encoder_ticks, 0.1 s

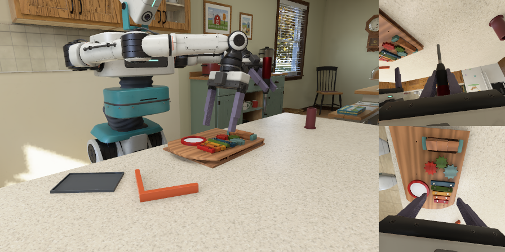R joints 93 -11 -91 45 -95 105 -33, 528 10 98, -1 -27 -96, 100 -2 -1, 98. L joints 86 87 -81 129 -116 47 -143, 520 307 192, 78 -23 -59, 28 96 0, 29. Torso joints 257. Base. Camera 1026 -543 283, -73 63 -25, 66 75 -2
3110,1918,1017,2562,965,3241,1667,98,3025,3042,1128,3519,731,2577,415,29,257,0,0,2048

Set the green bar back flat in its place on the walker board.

3097,1871,991,2506,950,3244,1649,98,3025,3047,1130,3517,737,2575,409,0,257,0,0,2048
